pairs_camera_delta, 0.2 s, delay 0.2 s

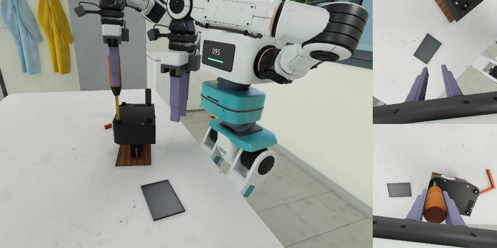R -226 -140 707, -7 91 41, -24 -42 88, 36. L -21 -27 591, -6 91 41, 36 -37 86, 34. Base. Camera 1257, 6 -91 -41

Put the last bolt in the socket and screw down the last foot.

R: position x=+0 y=-13 z=-4 rotation rx=-1.1 ry=-0.4 rz=-0.4 grip=-36 | L: position x=+0 y=+0 z=+0 | base forward=+0 left=+0 turn_left=+0.0
